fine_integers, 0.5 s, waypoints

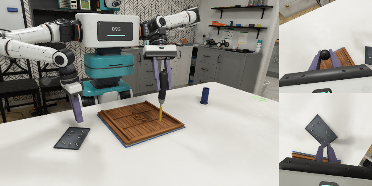R 369 -274 67, 3 13 -99, -100 -7 -4, 15. L 551 19 221, 46 -14 -88, -29 -96 0, 34. Base. Camera 1107 -431 457, -80 49 -35, 51 86 3
36885,-27390,6677,-22191,20607,1028,1453,55073,1899,22059,29443,-4386,7610,3425,0,0,0

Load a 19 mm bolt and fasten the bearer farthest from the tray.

36777,-28369,4364,-18555,23973,1387,1452,55041,1907,22168,29453,-4362,7645,44,0,0,0
